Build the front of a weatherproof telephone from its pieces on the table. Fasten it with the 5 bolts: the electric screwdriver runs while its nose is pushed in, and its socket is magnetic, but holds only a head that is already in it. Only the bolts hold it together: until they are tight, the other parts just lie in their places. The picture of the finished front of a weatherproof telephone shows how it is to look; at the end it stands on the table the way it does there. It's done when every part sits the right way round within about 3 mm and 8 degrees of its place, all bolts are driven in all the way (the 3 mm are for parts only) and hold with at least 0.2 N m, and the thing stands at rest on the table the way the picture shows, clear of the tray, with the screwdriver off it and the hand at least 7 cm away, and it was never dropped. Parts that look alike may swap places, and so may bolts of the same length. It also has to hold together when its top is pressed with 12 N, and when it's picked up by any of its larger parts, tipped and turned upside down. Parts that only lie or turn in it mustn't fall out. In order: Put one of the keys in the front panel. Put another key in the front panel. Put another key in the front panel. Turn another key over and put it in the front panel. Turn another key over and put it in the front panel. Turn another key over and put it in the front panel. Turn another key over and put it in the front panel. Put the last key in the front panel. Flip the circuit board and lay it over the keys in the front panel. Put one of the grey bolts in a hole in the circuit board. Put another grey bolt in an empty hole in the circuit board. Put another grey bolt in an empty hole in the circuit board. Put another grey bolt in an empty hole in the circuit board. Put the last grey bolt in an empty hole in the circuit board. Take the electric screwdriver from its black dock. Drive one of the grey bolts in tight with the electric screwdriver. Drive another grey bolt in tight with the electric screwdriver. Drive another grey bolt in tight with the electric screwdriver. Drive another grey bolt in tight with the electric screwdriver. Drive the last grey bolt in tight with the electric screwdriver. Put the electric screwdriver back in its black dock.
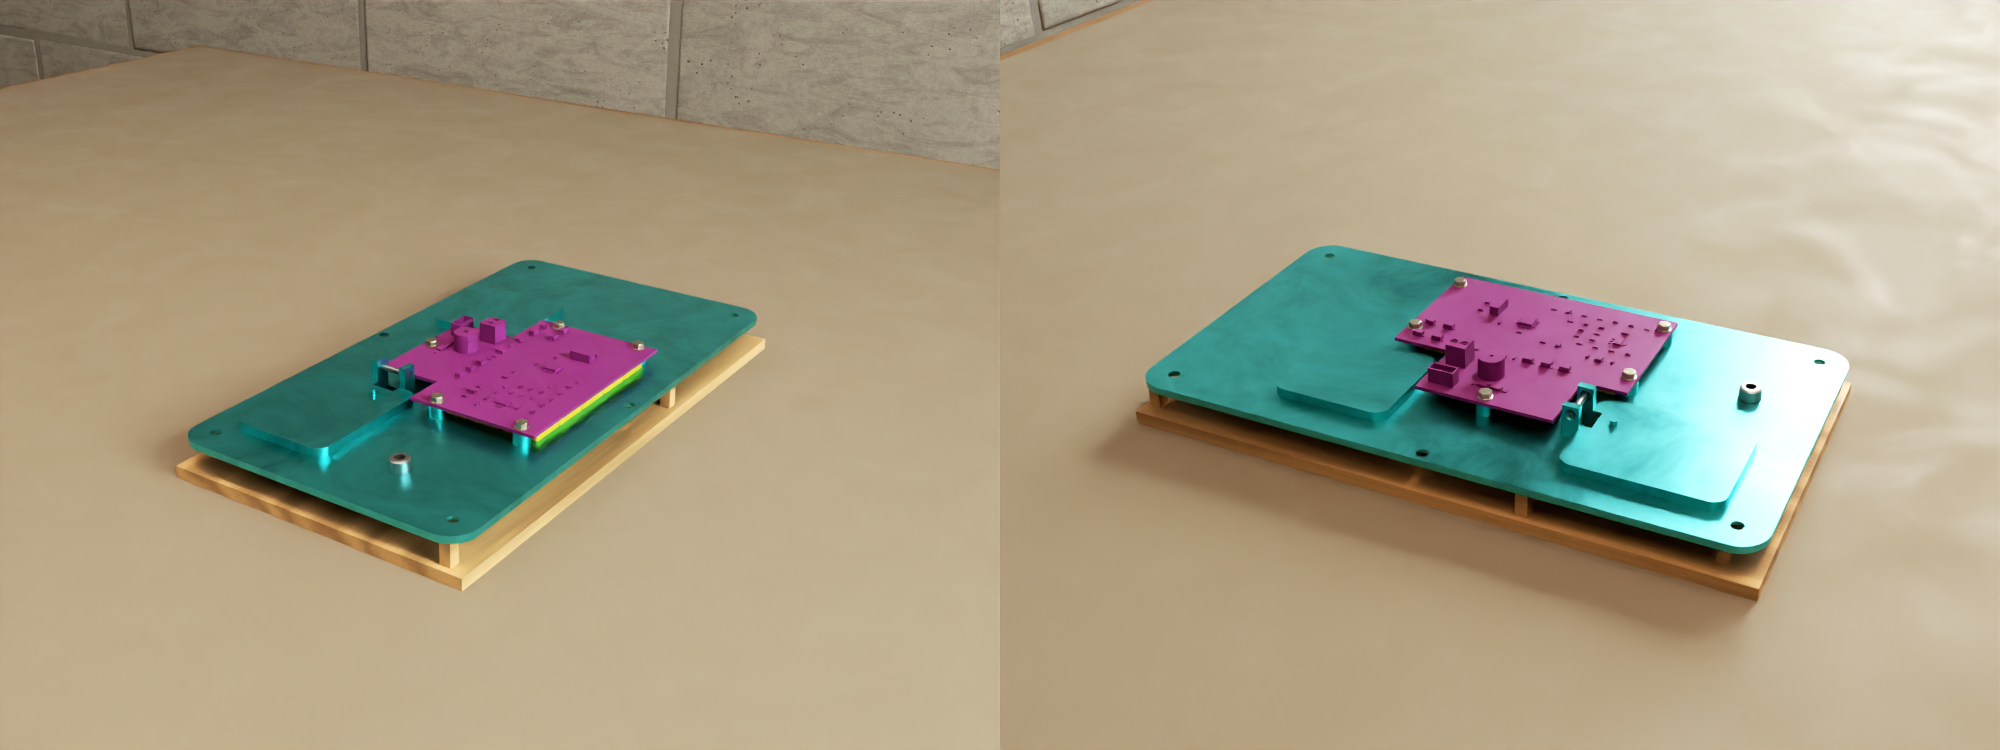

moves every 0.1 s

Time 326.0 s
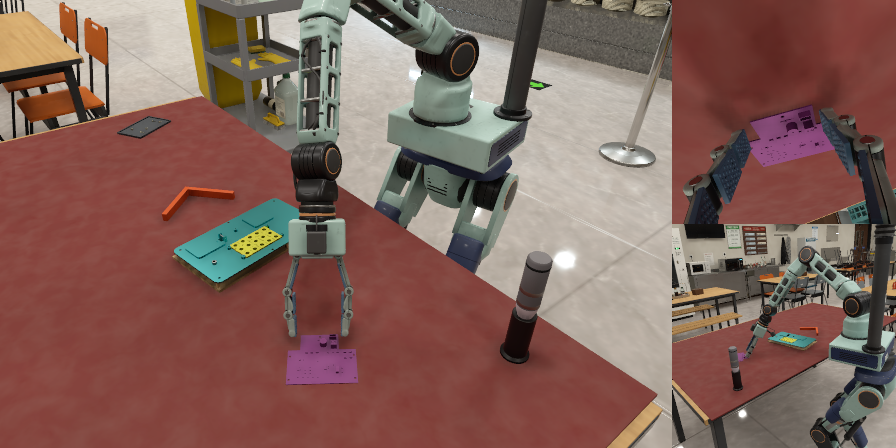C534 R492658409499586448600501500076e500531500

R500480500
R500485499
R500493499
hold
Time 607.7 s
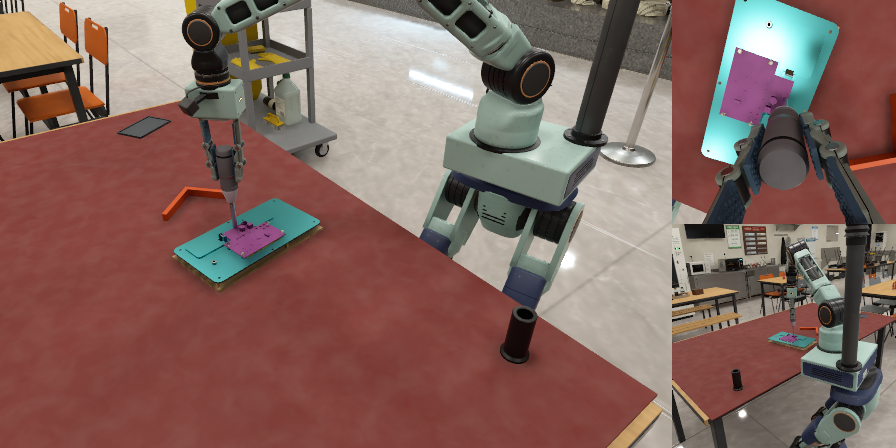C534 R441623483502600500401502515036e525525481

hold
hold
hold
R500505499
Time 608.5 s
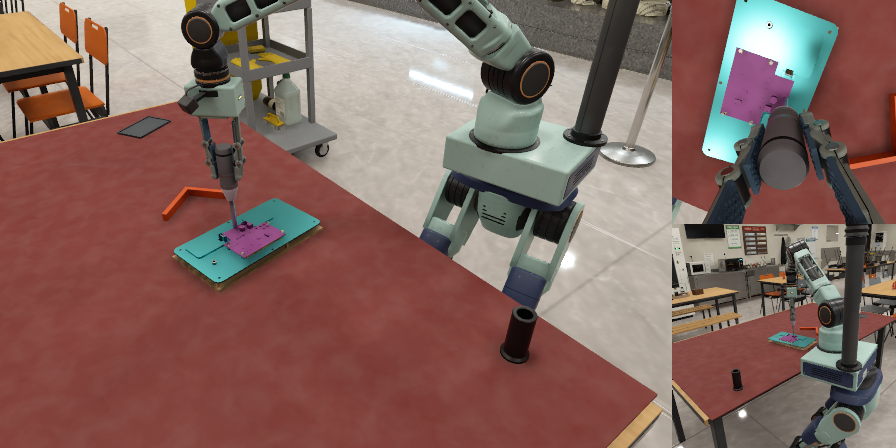C534 R441622483502600500401502515036e525524481

R500486499
R501483500
hold
R501497500
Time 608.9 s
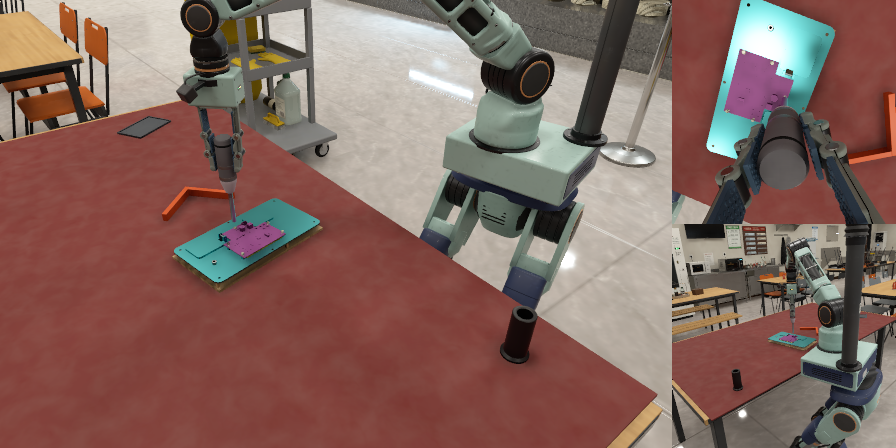C534 R442617483501600500401502515036e527522481

R500499500
hold
hold
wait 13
R501499500
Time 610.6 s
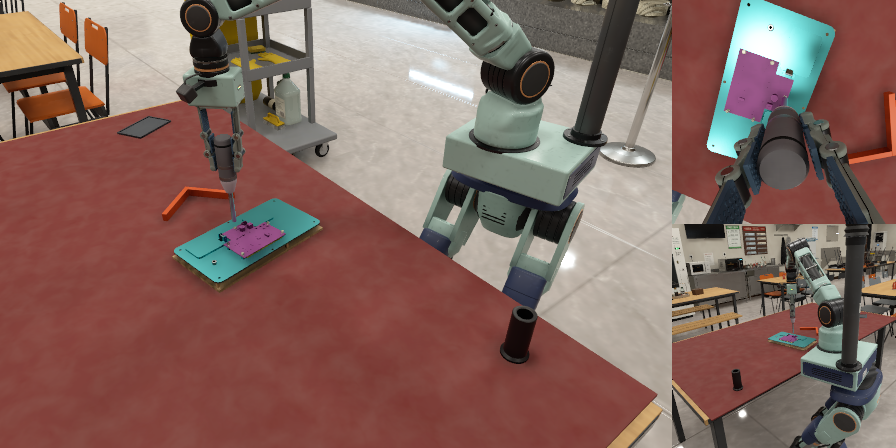C534 R442617483502600500401502515036e526523481

R508498502
R518496505
R528493508
R535491510
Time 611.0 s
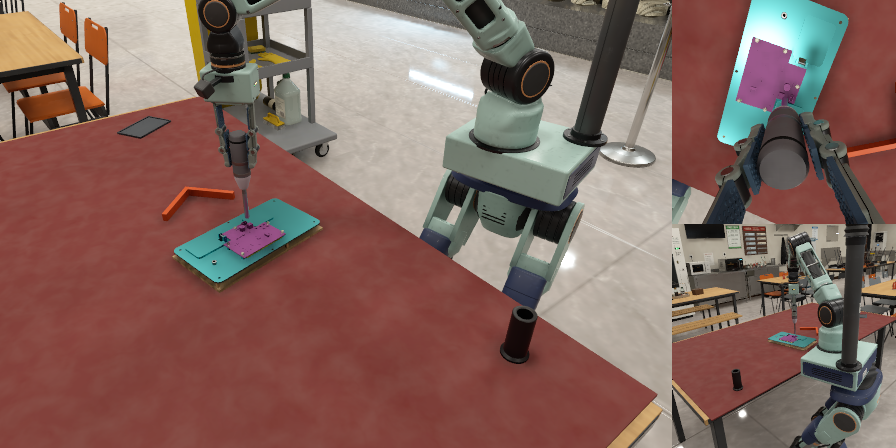C534 R451616485501600499401501515036e532517482

R532493509
R522498506
R510501503
R503500501
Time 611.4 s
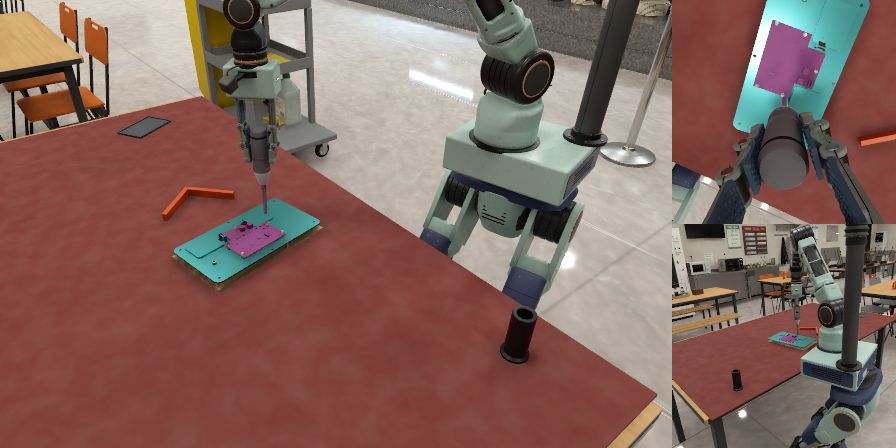C534 R459615487501600500401502515036e540510483

R501499501500500499500
hold
R500499500
hold
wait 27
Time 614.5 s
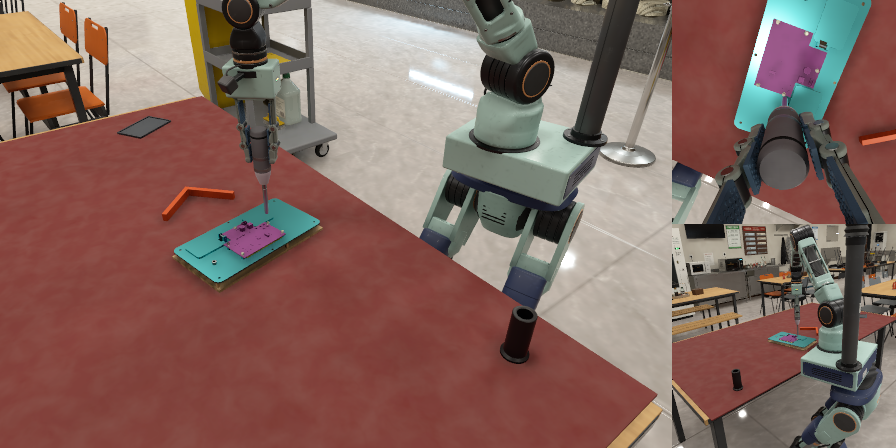C534 R459615488502600500401502515036e540510483

R500502499
R500509496
R500513495
R500510497
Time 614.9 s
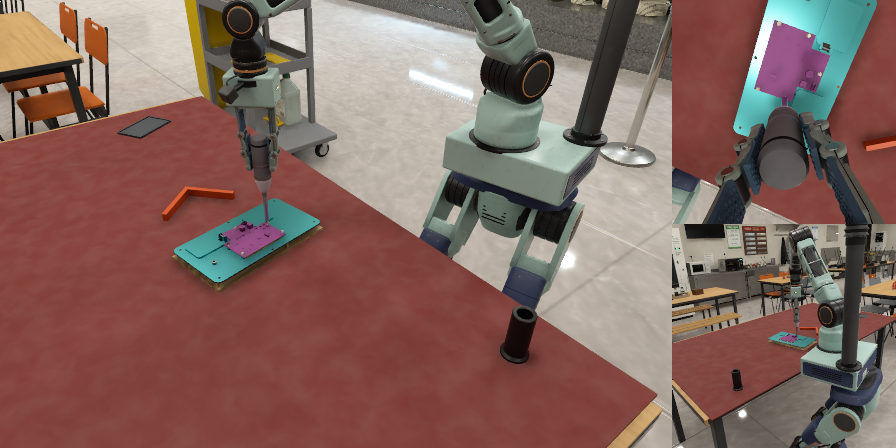C534 R459620486502600500401502515036e538511482

R500505500
R500504500
R500504500
R500506499
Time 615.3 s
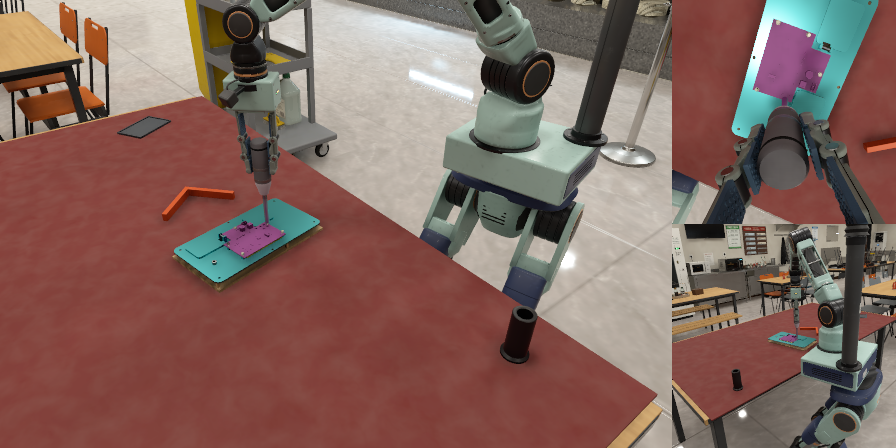C534 R459621486502600500401502515036e537512482

hold
hold
hold
R501503500
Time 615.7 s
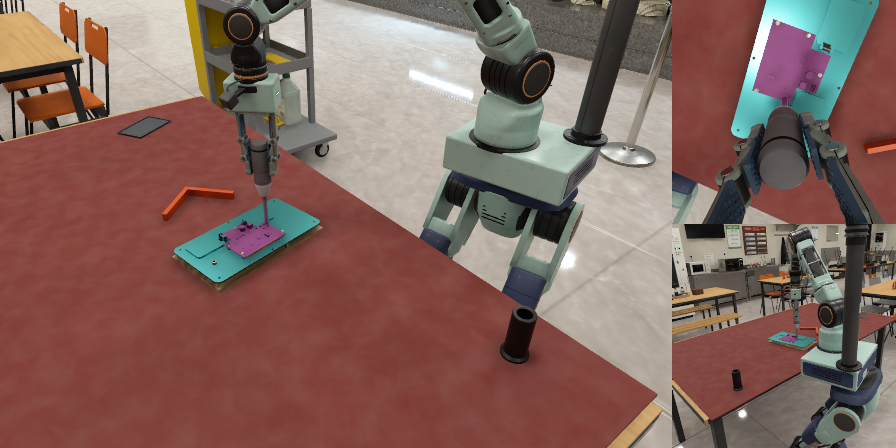C534 R459622486502600500401502515036e537512482

R501504500
hold
R500504500
R500504500
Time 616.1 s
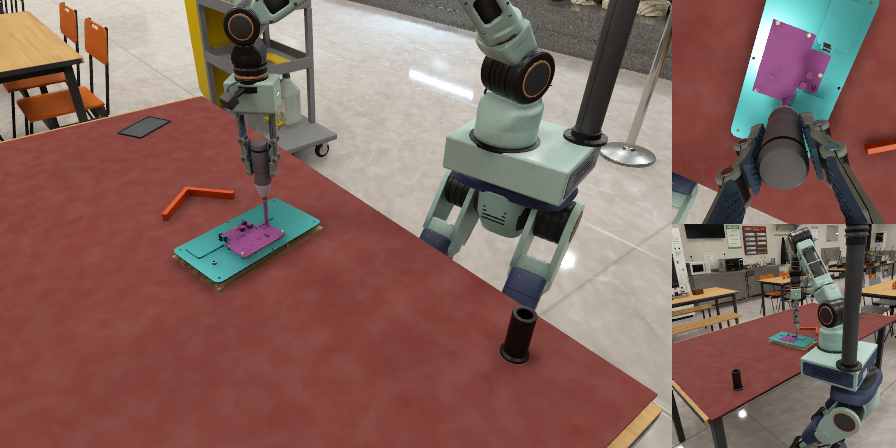C534 R459622486502600500401502515036e537512482

hold
R501504500
R501505500
hold
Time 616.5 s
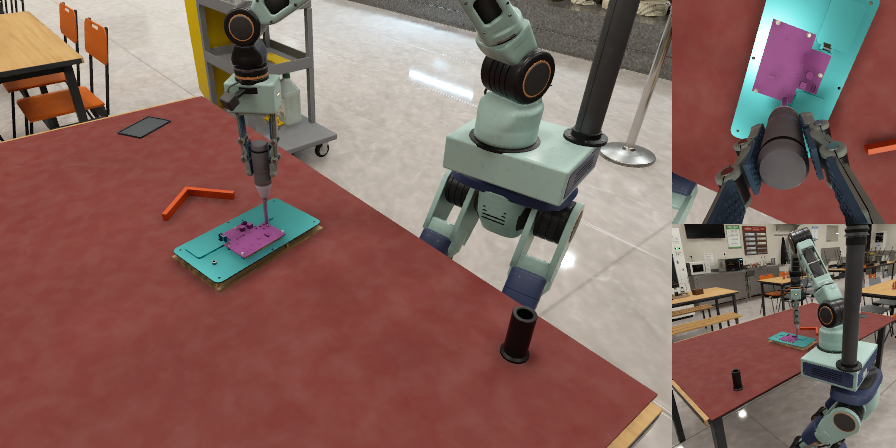C534 R459622486502600500401502515036e537512482

R500504499
hold
R500505500
hold
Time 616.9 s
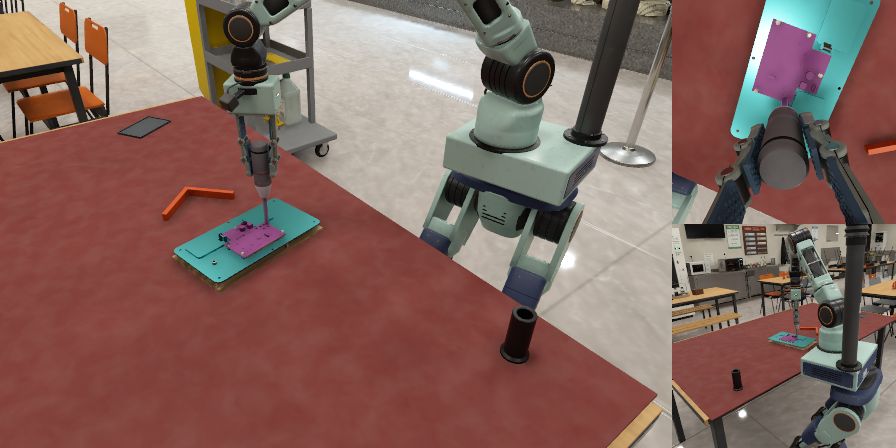C534 R459623486502600500401502515036e537513482

hold
hold
hold
hold
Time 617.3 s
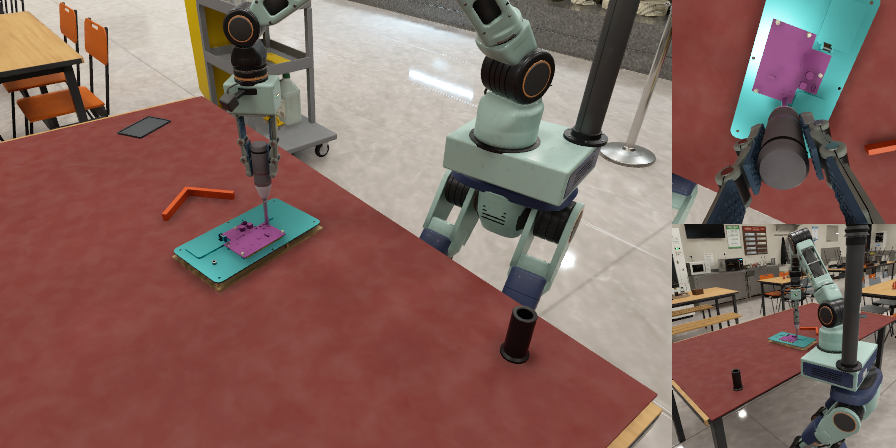C534 R459623486502600500401502515036e537513482

R501505499
hold
hold
R500504500
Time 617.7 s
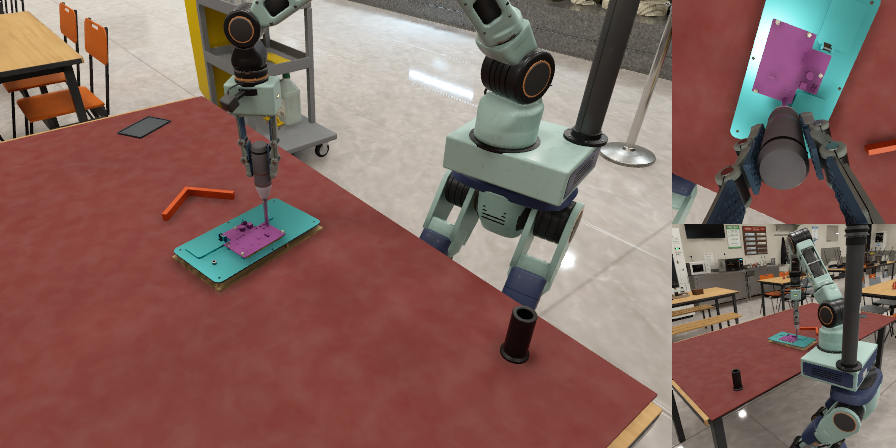C534 R459623486502600500401502515036e537513482

hold
hold
R501505500
hold
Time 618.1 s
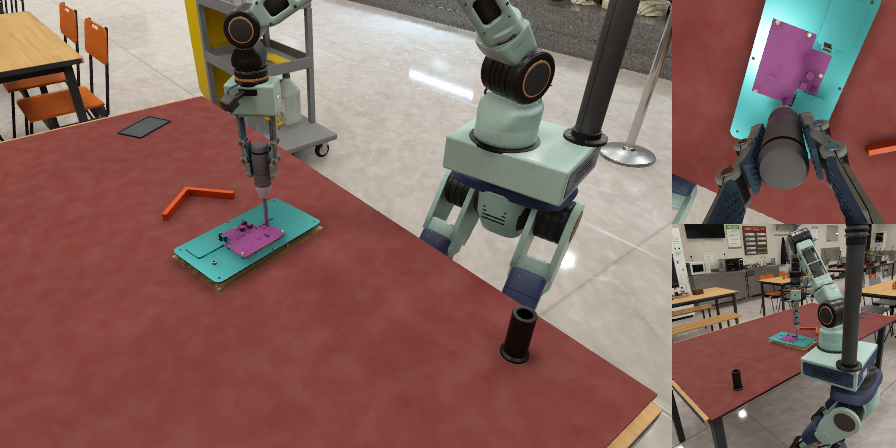C534 R459623486502600500401502515036e537513482

hold
hold
hold
hold
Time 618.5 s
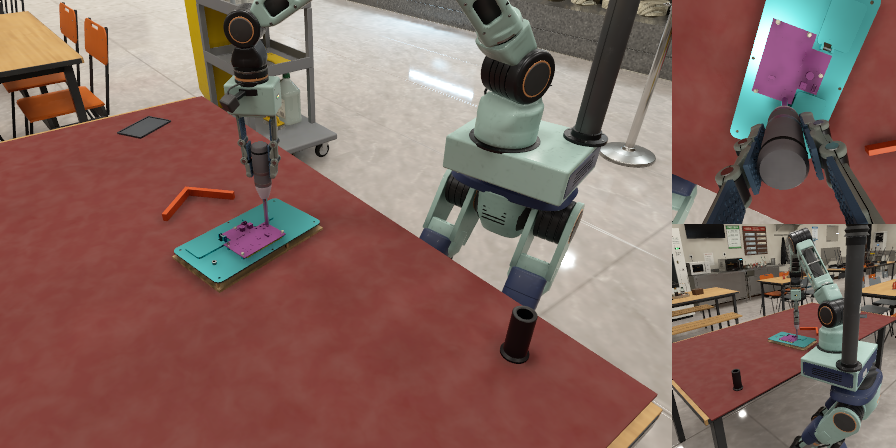C534 R459623486502600500401502515036e537513482

R500505499
hold
hold
hold
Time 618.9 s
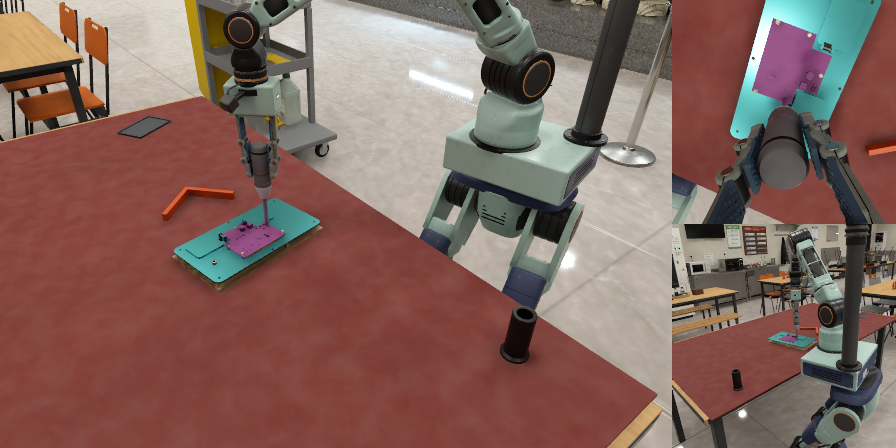C534 R459623486502600500401502515036e537513482

hold
hold
hold
hold
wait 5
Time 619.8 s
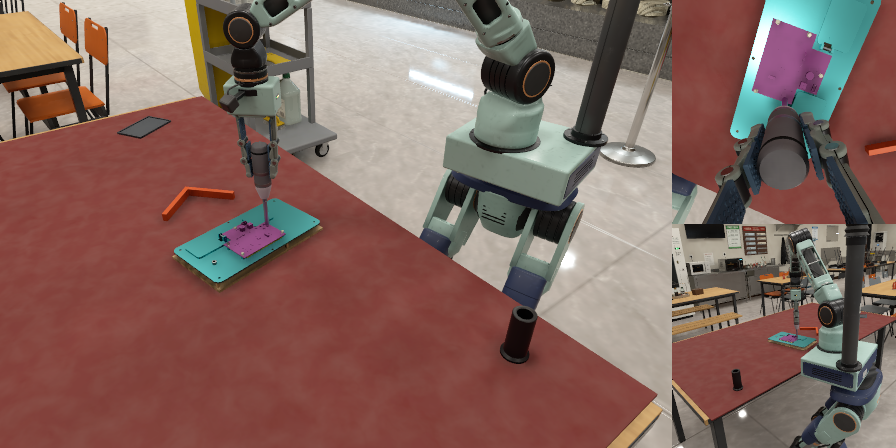C534 R459623486502600500401502515036e537513482

Re500504488
hold
R501505499
hold
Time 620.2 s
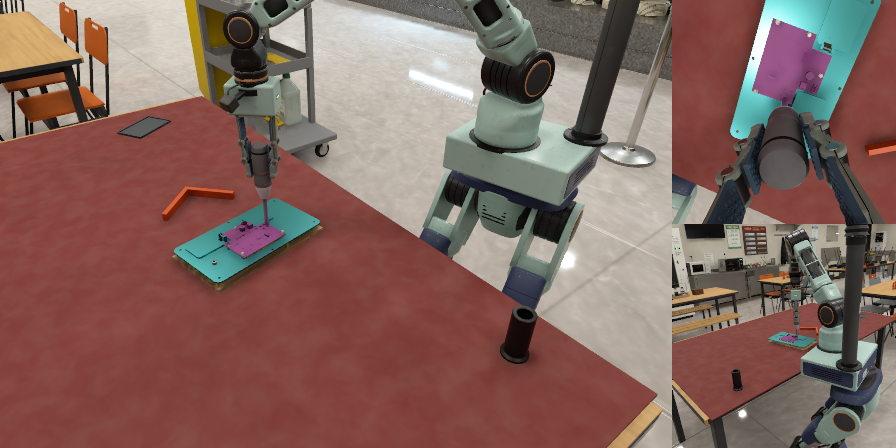C534 R459623486502600500401502515036e537514479

hold
R501501500
R501498500
R501495500
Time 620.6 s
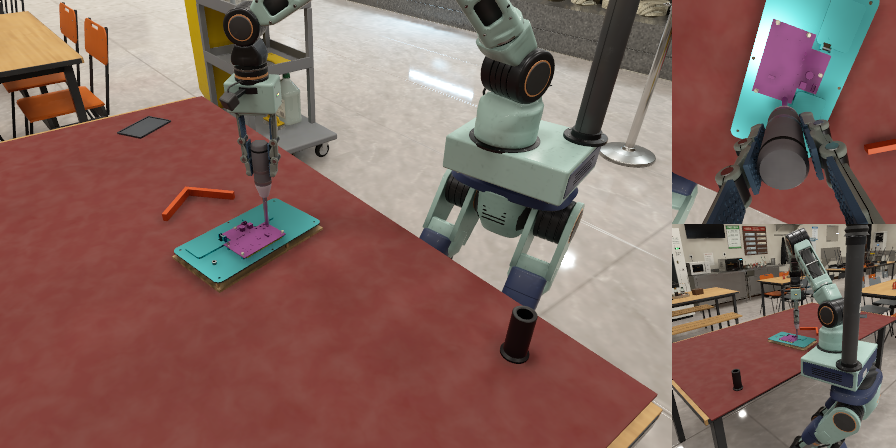C534 R459622486502600500401502515036e537513479

R501492500
R501487500
R501484500
R500490499
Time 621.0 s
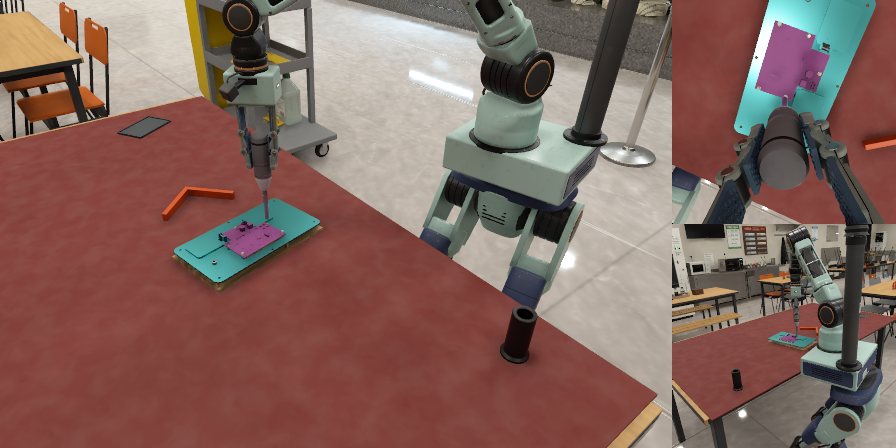C534 R459617486502600500401502515036e539512480

R500496499
hold
hold
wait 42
R501498500
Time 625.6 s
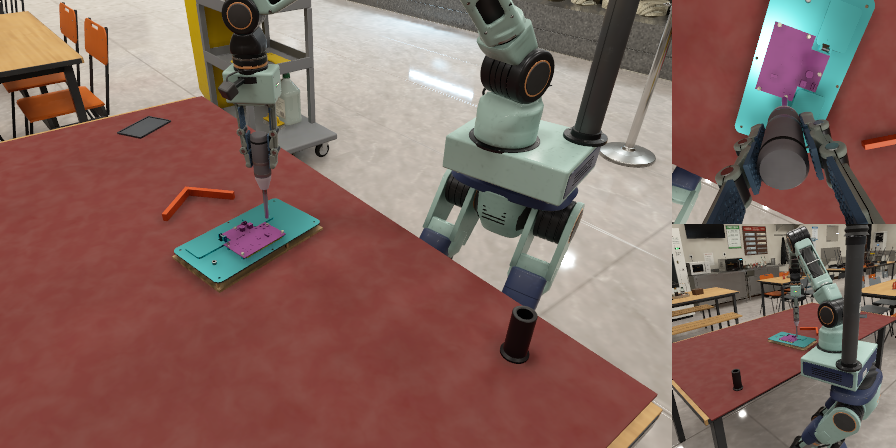C534 R459617486502600500401502515036e539512480

R506497495502500502500
R513496489503500505500
R522496483505500507500
R527496480506500508500
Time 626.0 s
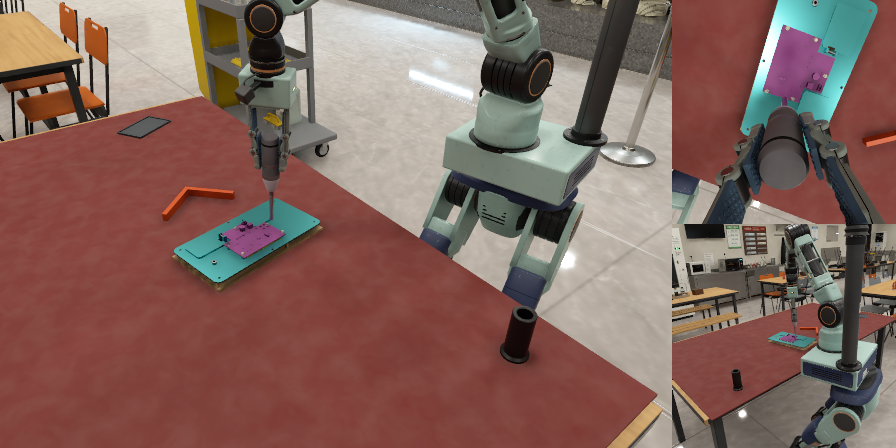C534 R466616481494600505401493515036e548507477

R529496479506500509500
R527496481506500508500
R520499487504500505500
R511501493502500503500
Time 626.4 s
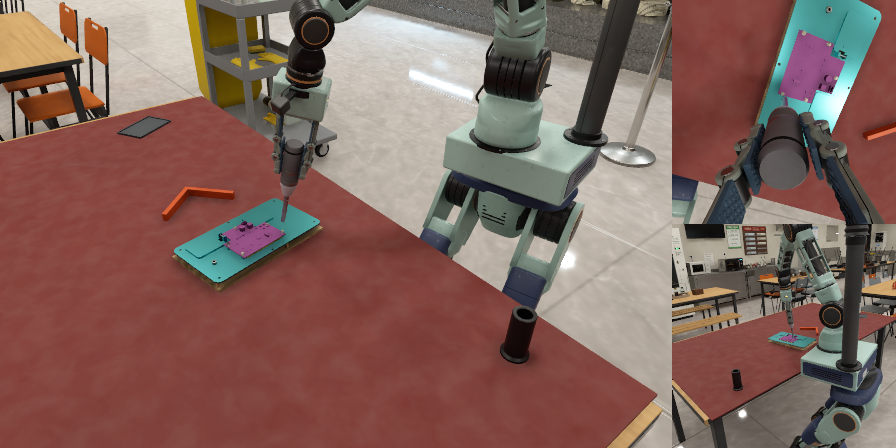C534 R476616473483598513403481514036e563501475

R504501498
hold
hold
hold
hold
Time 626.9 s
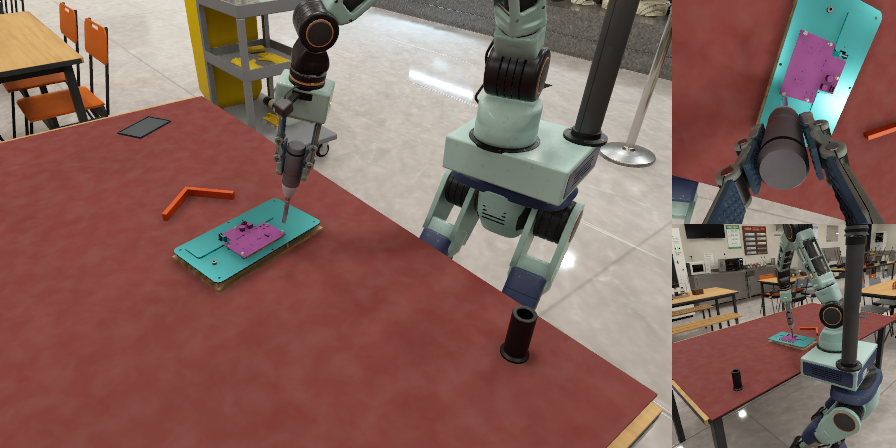C534 R477616473482598513403480514036e564501475

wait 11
R500500500
R501502499501500501500
R502503499
R501503498501500501500
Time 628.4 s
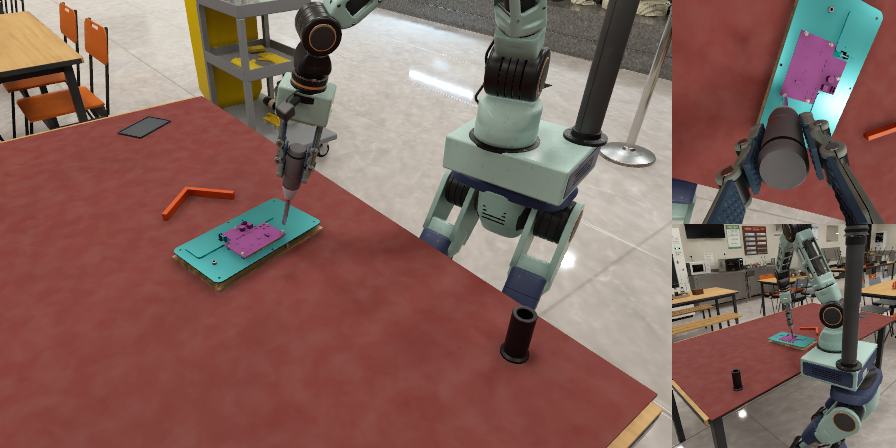C534 R477617473481597514403479513036e564501474

R500503499501500501500
R501504498
R501504498500500501500
R501504499500500502500
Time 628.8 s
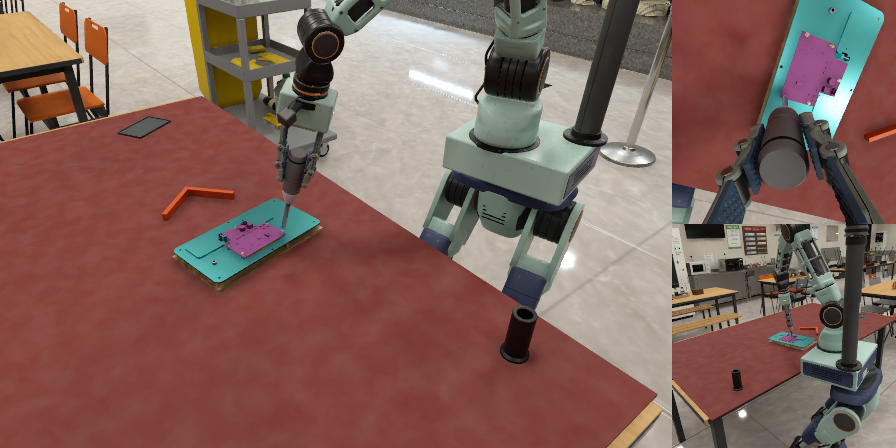C534 R477620472480597514403478513036e564502472

R501503499
R500502500
R499503500
R499503500
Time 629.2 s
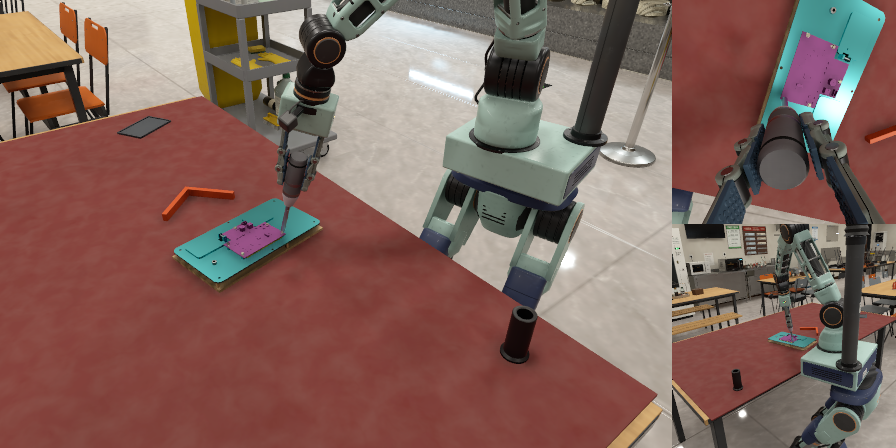C534 R477622472479597514404477513036e564502472

R499503500
R499502500
R500499500
hold
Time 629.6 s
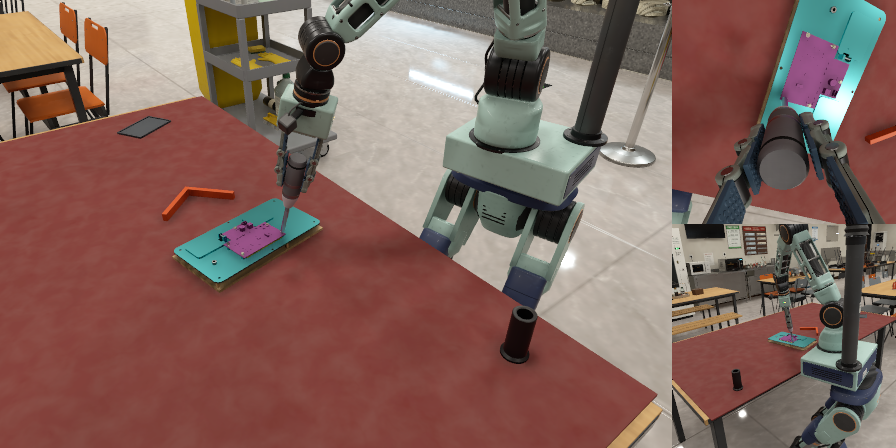C534 R477622472479597515404477513036e563502471

hold
hold
hold
hold
hold
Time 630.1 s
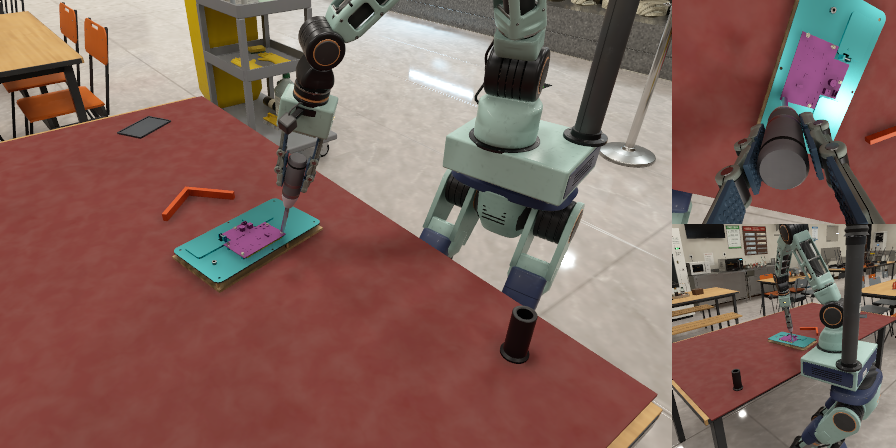C534 R477622472479597515404477513036e563502471

hold
hold
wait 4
R498499502499500499500
R494498505497500496500
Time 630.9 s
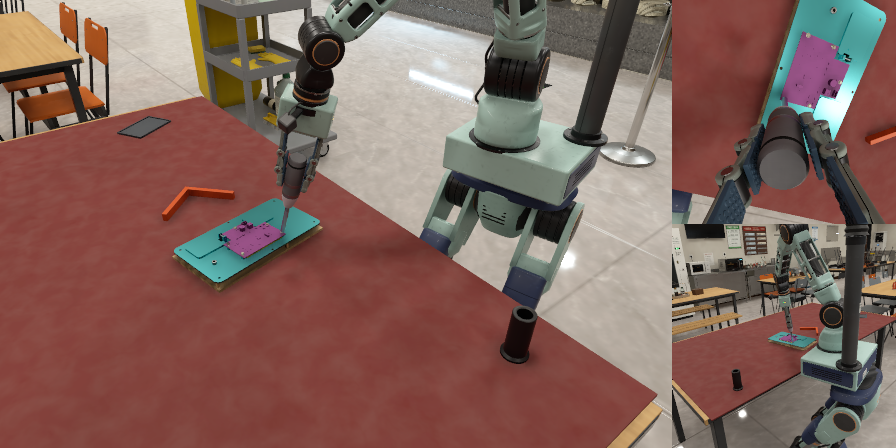C534 R477622472479597514403478513036e563502471

R491498507495500493500
R489498507495499492500
R489498507495500492500
R488499508494500492500
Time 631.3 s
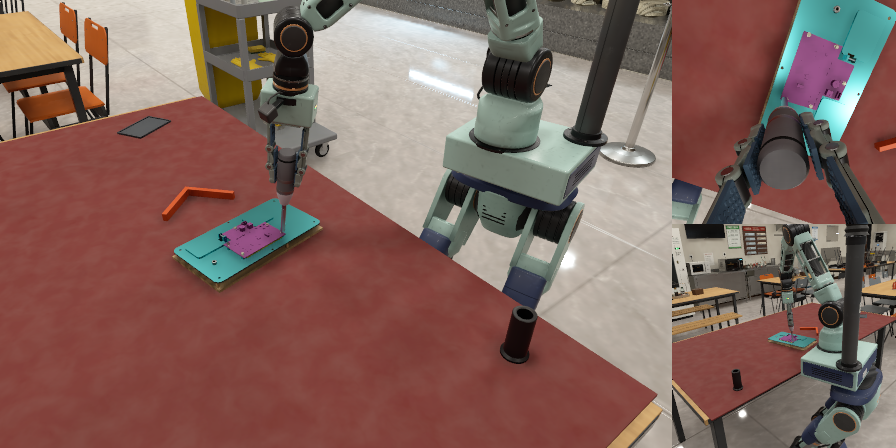C534 R472621475492599507401491514036e554505475

R489500507495500493500
R490501506496500494500
R493501504497500496500
R496501503
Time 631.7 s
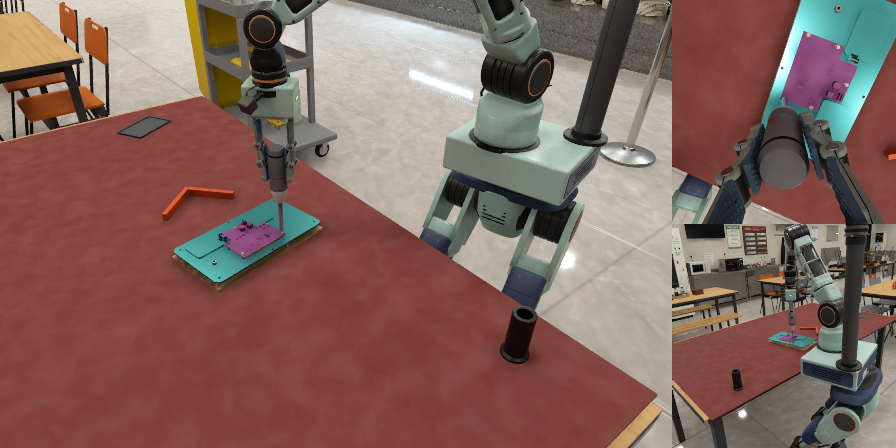C534 R468621478502600500401502514036e545508477

R499501501500500500500
hold
hold
hold
hold
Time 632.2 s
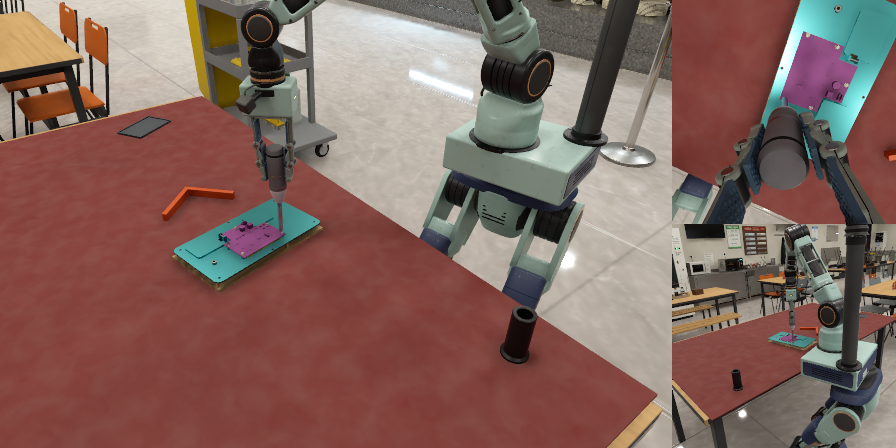C534 R468621478502600499401502514036e545509477

hold
hold
hold
R500502500
